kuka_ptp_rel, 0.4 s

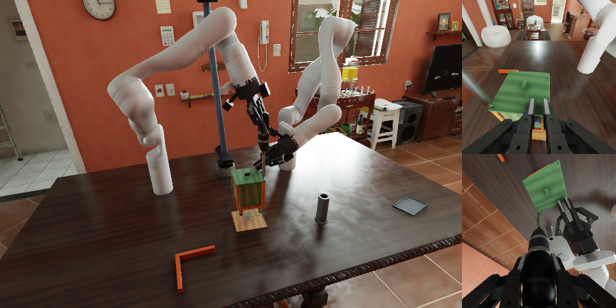R joints 1 56 -116 74 71 101 153, 453 29 405, 18 33 -93, -87 50 0, 36. L joints -19 29 -27 129 -74 50 149, 373 52 227, 0 -87 -49, -100 0 0, 12. Camera 1140 -254 665, -87 22 -43, 27 96 -5

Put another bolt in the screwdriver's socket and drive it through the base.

R: PTP_REL {A1 -0.31, A2 0.36, A3 0.16, A4 0.90, A5 0.05, A6 -0.52, A7 -0.36}
R: GRIP(0.0)
